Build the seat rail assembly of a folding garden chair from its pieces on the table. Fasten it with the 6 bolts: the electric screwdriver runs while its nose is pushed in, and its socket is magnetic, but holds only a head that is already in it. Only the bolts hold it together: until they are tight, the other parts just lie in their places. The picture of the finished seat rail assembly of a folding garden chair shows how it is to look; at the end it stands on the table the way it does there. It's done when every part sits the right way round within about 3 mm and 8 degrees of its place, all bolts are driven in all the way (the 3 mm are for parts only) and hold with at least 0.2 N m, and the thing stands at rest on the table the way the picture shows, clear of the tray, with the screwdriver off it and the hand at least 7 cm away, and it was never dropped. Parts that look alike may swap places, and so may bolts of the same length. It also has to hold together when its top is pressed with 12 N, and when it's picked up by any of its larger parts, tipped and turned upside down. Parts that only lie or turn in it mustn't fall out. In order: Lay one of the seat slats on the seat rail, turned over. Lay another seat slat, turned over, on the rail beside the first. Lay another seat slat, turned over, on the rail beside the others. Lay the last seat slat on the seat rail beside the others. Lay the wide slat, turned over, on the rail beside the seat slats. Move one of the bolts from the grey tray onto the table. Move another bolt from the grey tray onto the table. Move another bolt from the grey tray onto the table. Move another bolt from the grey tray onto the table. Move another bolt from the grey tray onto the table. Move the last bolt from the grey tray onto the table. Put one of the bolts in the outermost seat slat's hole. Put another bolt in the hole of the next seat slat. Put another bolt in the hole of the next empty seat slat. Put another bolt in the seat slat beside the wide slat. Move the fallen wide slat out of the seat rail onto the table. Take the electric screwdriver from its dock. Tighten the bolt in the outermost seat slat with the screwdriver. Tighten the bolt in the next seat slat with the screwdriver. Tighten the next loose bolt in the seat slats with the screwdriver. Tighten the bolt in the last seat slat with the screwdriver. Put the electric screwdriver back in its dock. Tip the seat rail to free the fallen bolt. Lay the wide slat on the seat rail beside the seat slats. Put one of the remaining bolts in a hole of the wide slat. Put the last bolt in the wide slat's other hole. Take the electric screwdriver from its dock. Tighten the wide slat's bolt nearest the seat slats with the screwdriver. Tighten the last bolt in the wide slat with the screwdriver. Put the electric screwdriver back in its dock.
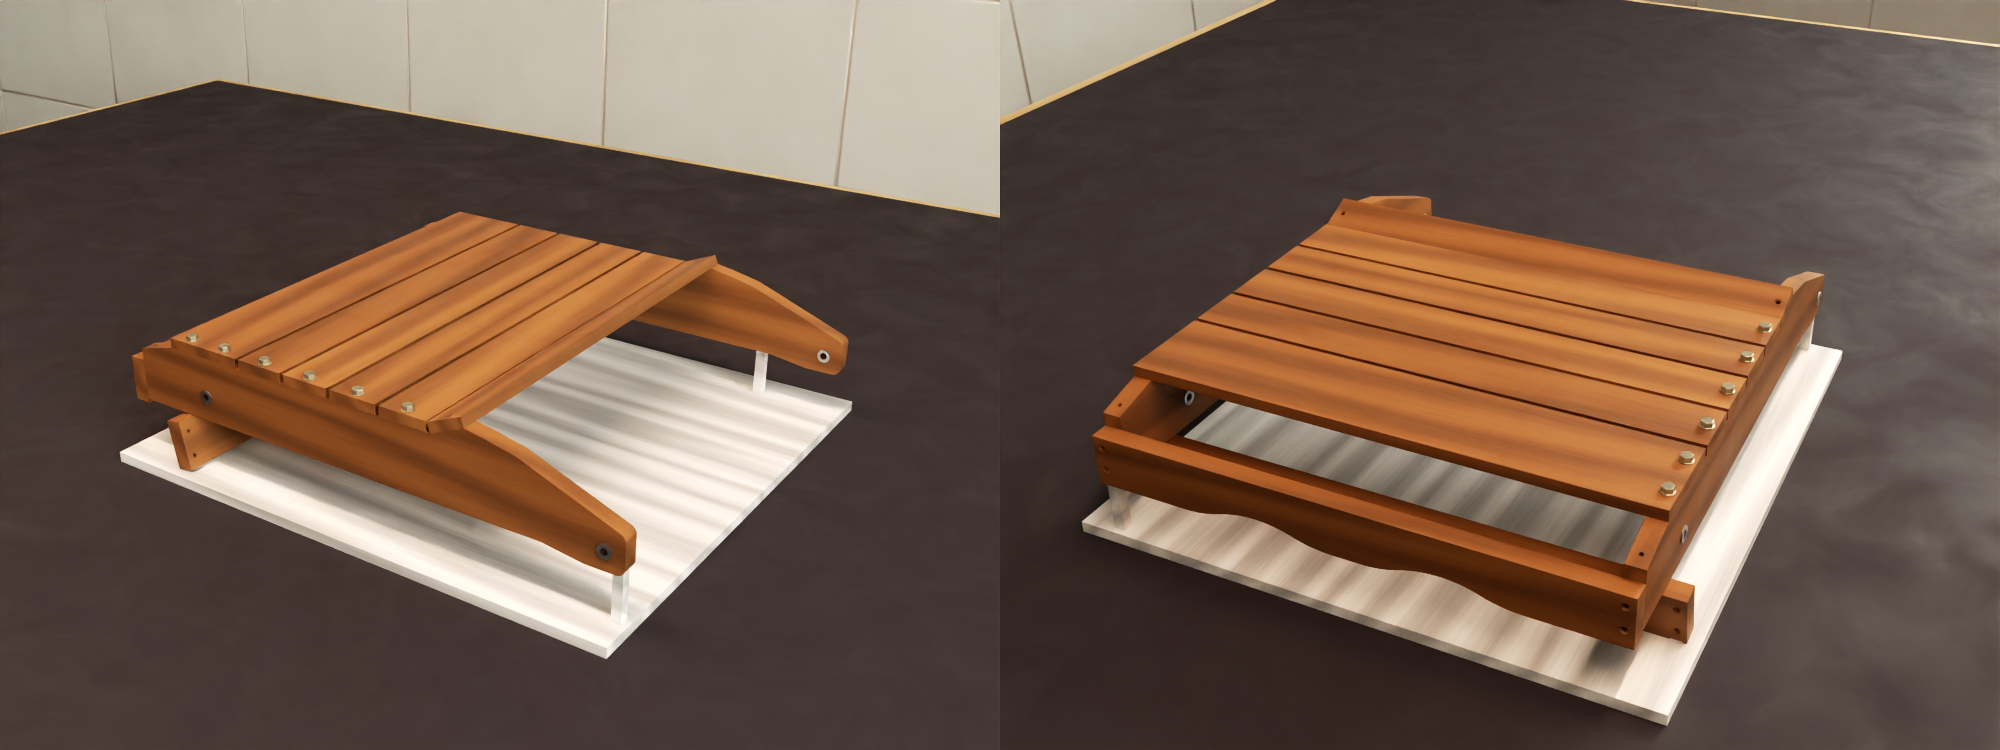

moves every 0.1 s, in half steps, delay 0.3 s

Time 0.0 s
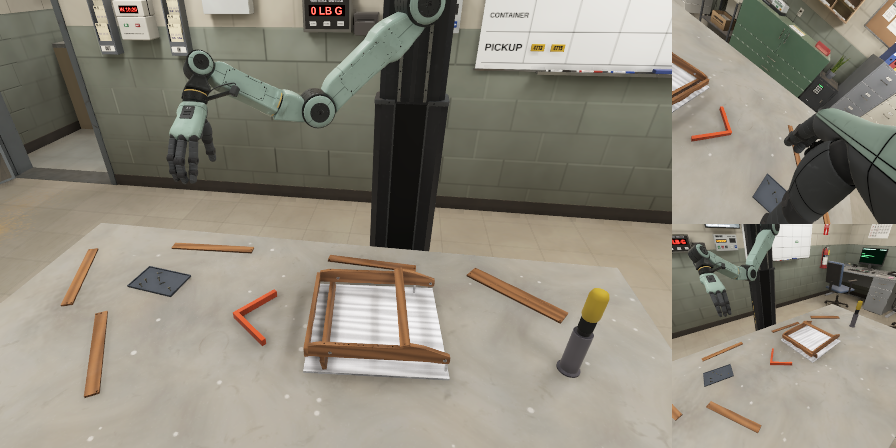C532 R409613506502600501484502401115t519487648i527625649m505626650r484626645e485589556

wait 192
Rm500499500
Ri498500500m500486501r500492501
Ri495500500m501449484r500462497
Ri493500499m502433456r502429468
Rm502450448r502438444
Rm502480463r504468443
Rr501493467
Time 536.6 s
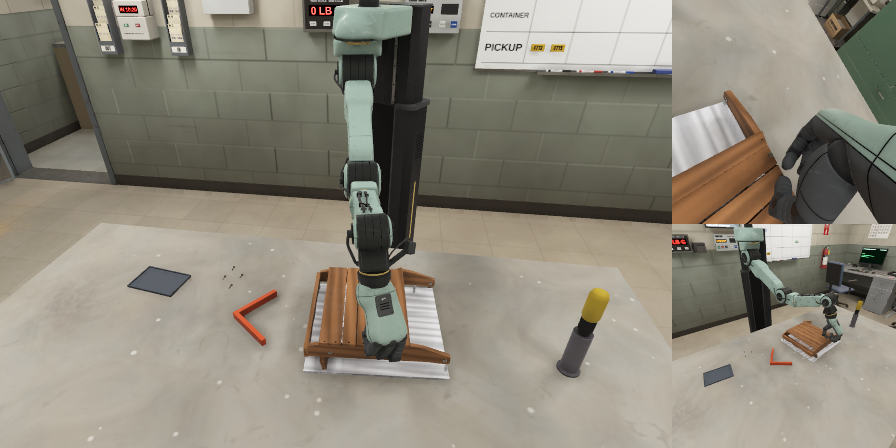C532 R521672405484594530533534412004t522539628i524572631m508552588r487548578e517622498

hold
hold
hold
Rr500500501
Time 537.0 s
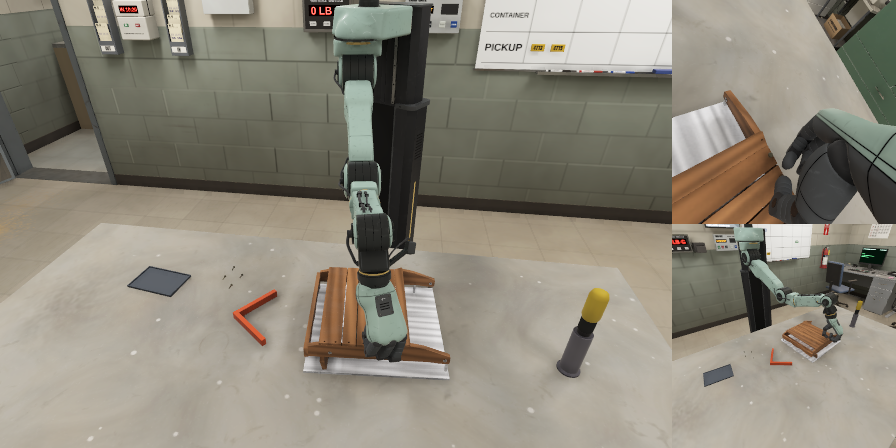C532 R521672405484594530533534412003t522540628i524572631m508552589r487548579e517622498

hold
hold
hold
hold
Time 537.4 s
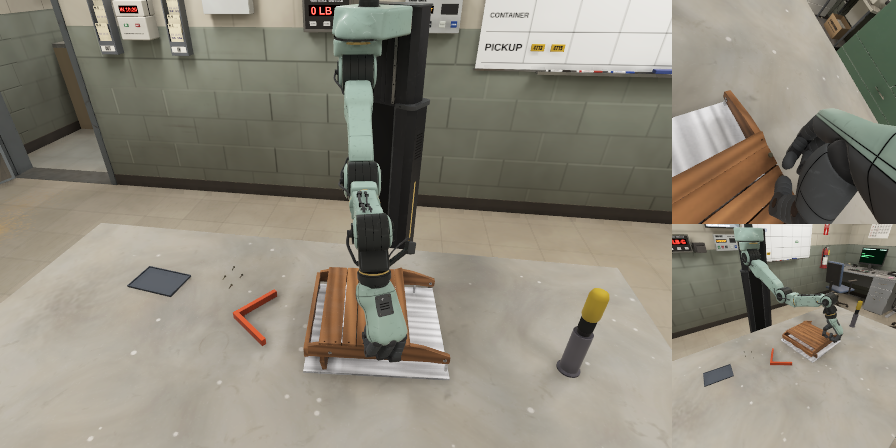C532 R521672405484594530533534412003t522540628i524572631m508552589r487548580e517622498

hold
hold
hold
hold
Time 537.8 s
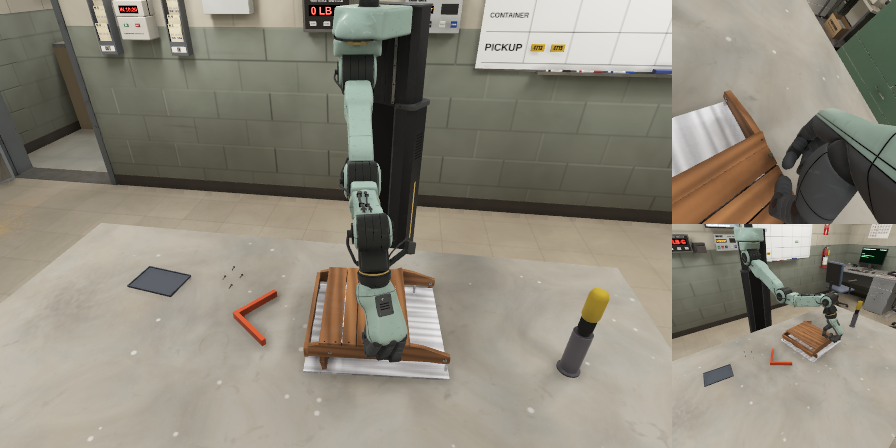C532 R521672405484594530533534412003t522540628i524572631m508552589r487548580e517622498

hold
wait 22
R499492502
R495476503
R479470517497498500500
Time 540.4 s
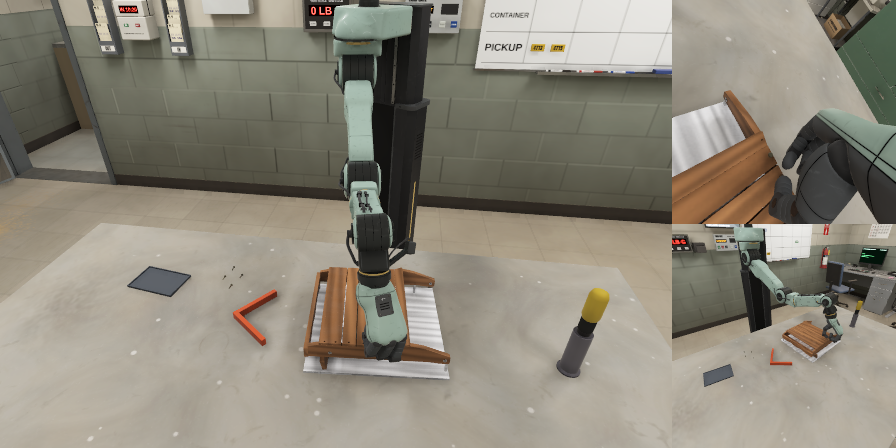C532 R521672405484594530533534412003t522540628i524572631m508552589r487548580e517622498

R457474532496496499500
R440480547494494498500
R429482553493492499500
R423486558492492501500
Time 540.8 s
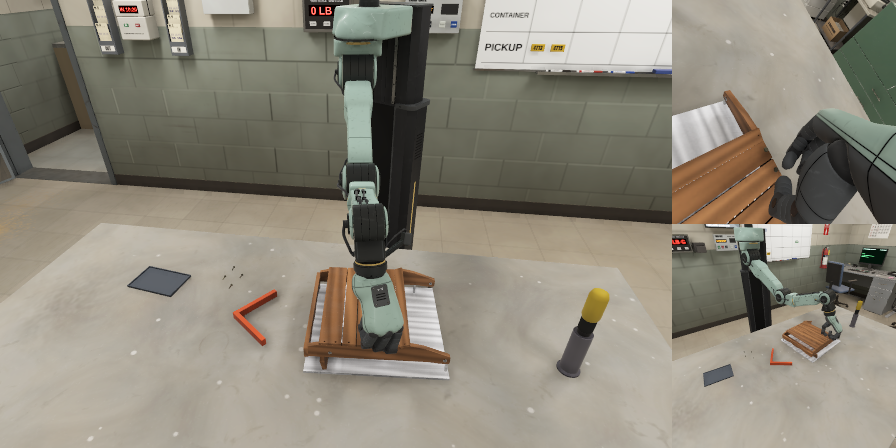C532 R517667407483595528534532411003t522540628i524572631m508552589r487548580e516624499

R420490562493490499500
R420496564493490499500
R420500562493492499500
R420500562493492499500
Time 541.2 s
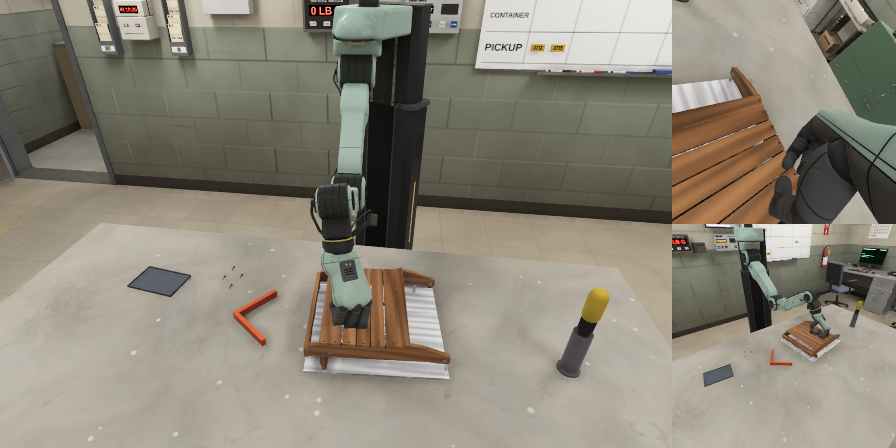C532 R501663419482596519539525411003t522540628i524572631m508552589r487548580e508636509

R420500562493492499500
R420502562493492499500
R418502560492490501500
R418502560492490501500
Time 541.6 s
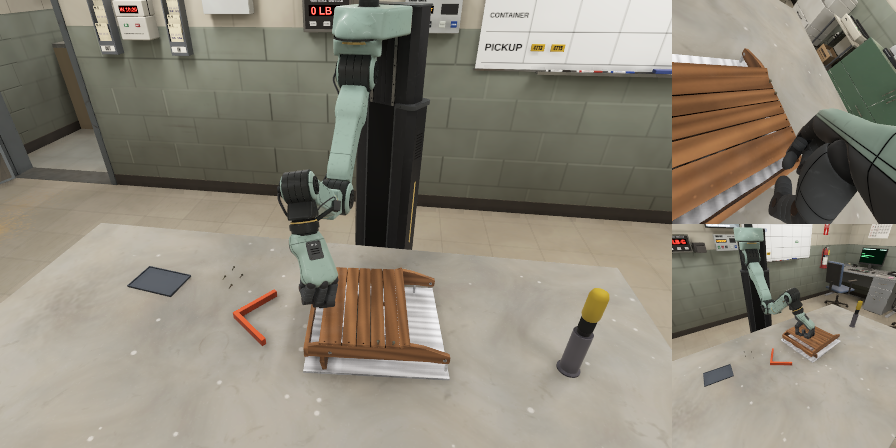C532 R486663430482598512545519413003t522540628i524572631m508552589r487548580e499645520

R418502560491492498500
R417502562491492498500
R419500563492492501500
R422500563492492501500
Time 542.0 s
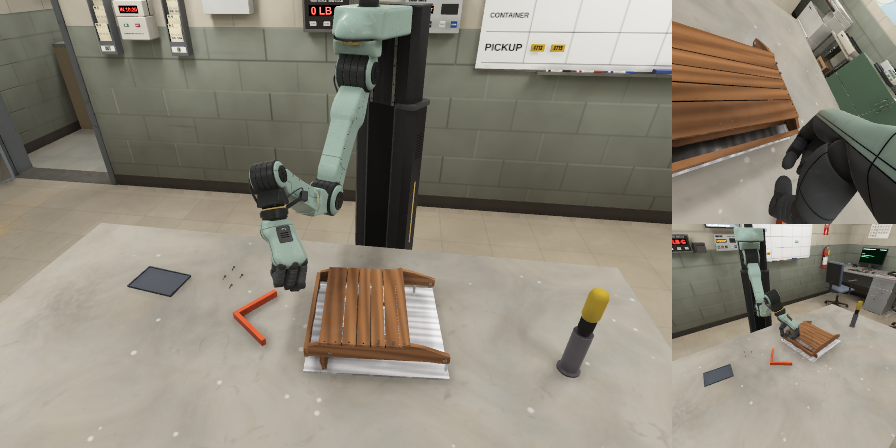C532 R466663445481598502552511415003t522540628i524572631m508552589r487548580e491651530

R420502562490492500500
R418508560490492500500
R421516560492492501500
R423526558493492499500
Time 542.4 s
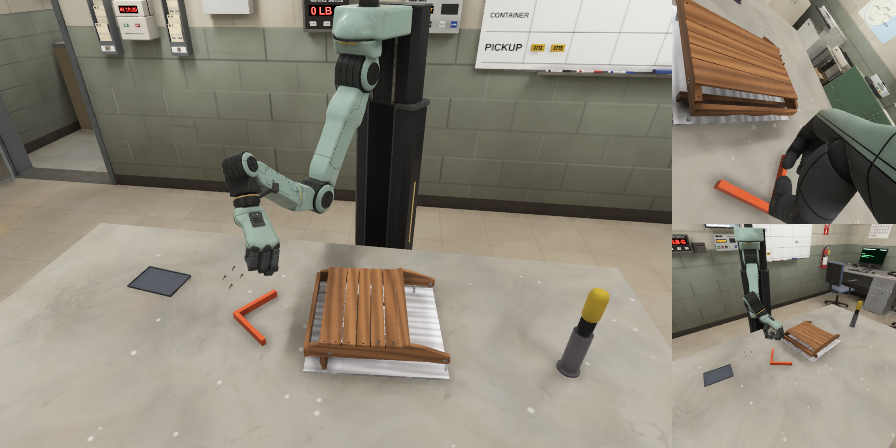C532 R448663459482598493557504418003t522540628i524572631m508552589r487548580e483655540

R427538557493494499500
R432550553493494499500
R438560548494492501500
R445564540494494501500
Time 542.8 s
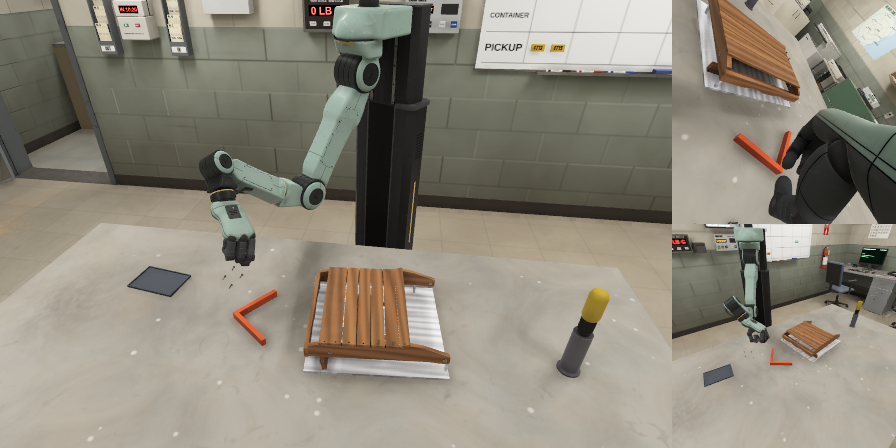C532 R433667470483597485562498421003t522540628i524572631m508552589r487548580e475656550

R454562532497496500500
R463552524497496500500
R475534518
R486520512
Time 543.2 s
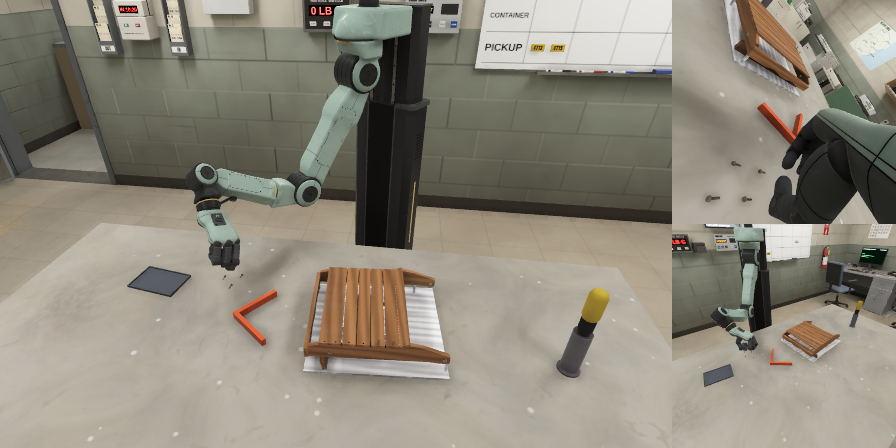C532 R417681481485596478566493425003t522540628i524572631m508552589r487548580e472657557

R495510506500500503500
R500502500
hold
hold
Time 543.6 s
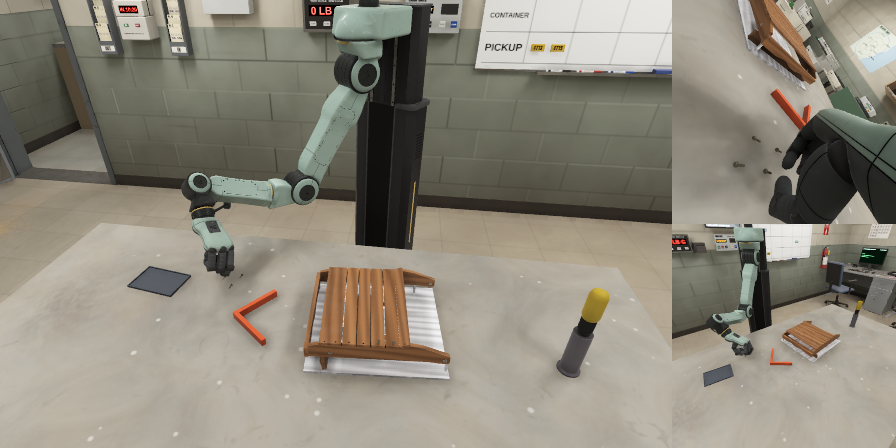C532 R413688485485596476567492426003t522540628i524572631m508552589r487548580e470657560

hold
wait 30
R503502502
R508508506
R511514509
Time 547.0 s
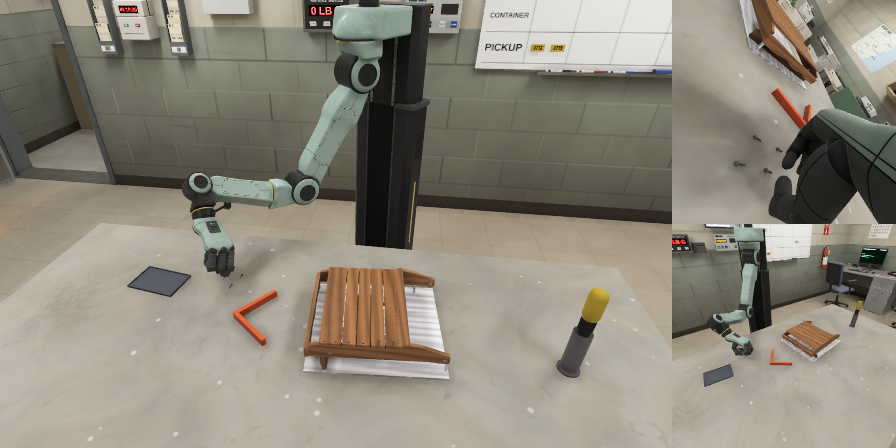C532 R413688484485596477567493427003t522540628i524572631m508552589r487548580e470657560

R511518509
R508520506500498500500
R503518502
R502512501
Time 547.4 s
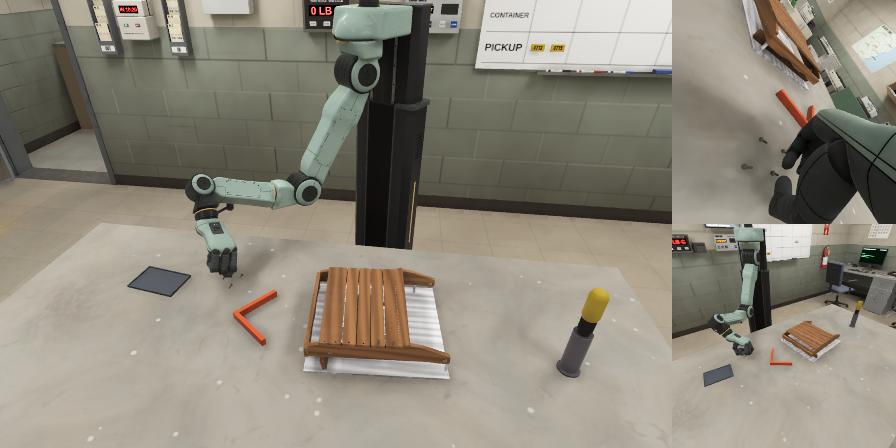C532 R414690486485596477567493426003t522540628i524572631m508552589r487548580e472658561

hold
hold
hold
Rt501500501
